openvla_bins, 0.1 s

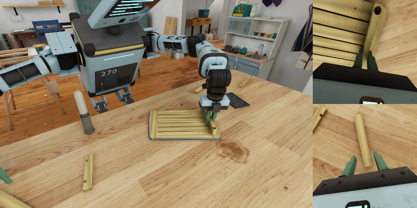R -451 241 458, 38 85 38, -37 51 -78, 51. L 242 73 740, 2 83 56, 100 -1 -1, 13. Base. Camera 506, -1 -84 -55

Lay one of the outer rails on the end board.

128 128 128 128 128 128 119 128 129 128 128 128 128 1 128 128 128
